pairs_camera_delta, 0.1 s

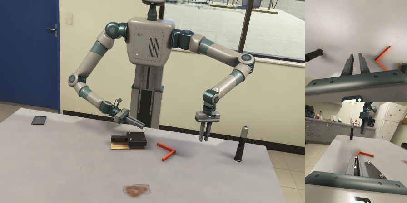R -65 152 1975, 88 44 -16, -33 34 -88, 11. L 289 213 1817, -10 92 39, -96 1 -27, 21. Camera 1020, 10 -92 -39

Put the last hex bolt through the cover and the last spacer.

R: position x=+0 y=+1 z=+0 rotation rx=-0.1 ry=-0.1 rz=+0.0 grip=-11 | L: position x=+0 y=+0 z=+0
